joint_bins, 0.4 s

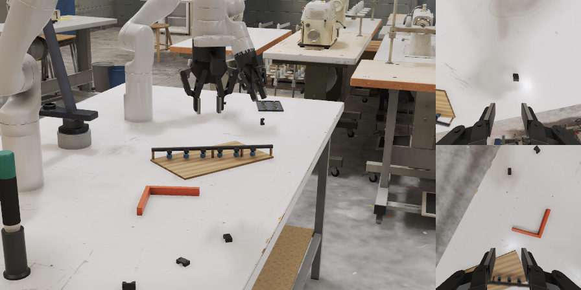R joints -4 26 -22 88 10 68 102, 517 -247 997, 0 0 -100, -85 -52 0, 42. L joints -73 54 -79 128 81 38 148, 466 407 873, 40 -16 -90, 39 92 1, 42. Camera 946 -1486 1326, -30 90 -31, 95 32 1

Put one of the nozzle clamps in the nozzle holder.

125 138 144 126 124 118 92 125 122 155 151 132 176 114 125 127
